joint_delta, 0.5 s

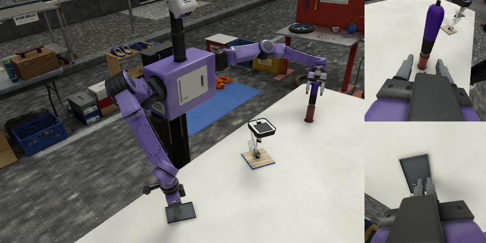R joints 143 38 -10 102 -19 -41 -56, 462 -430 807, 5 10 -99, 85 -52 0, 11. L joints 101 72 38 39 47 -119 -77, 475 572 904, 36 -84 -41, -92 -40 0, 60. Torso joints 686. Base. Camera 1079 -856 1700, -65 52 -55, 67 74 -9

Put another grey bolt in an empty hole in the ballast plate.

R480492501500498523513500 L499499500499501499500500 B500500500
